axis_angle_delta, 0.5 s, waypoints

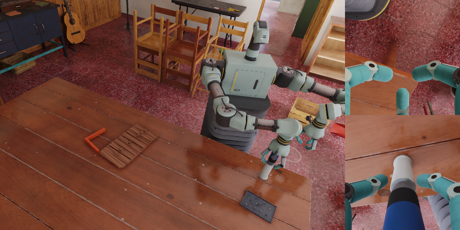R 476 124 121, 0 0 -100, -89 -45 0, 48, tips 0 -32 146, 27 15 147, -28 16 146. L 345 332 140, -3 2 -100, -50 87 3, 29, tips 0 23 133, 19 -12 133, -19 -11 133. Base. Camera 1251 -383 997, -77 -1 -64, -8 99 8

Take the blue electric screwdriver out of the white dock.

right position: 0.0 0.0 0.0; gripper: 1.3; thumb: 0.0 1.1 -0.2; index: -1.3 -0.7 -0.3; middle: 1.2 -0.6 -0.3
left position: 0.0 0.0 0.0; rotation: 0.99 0.00 -0.15 0.1; gripper: 2.9; thumb: 0.0 0.0 0.0; index: 0.0 0.0 0.0; middle: 0.0 0.0 0.0
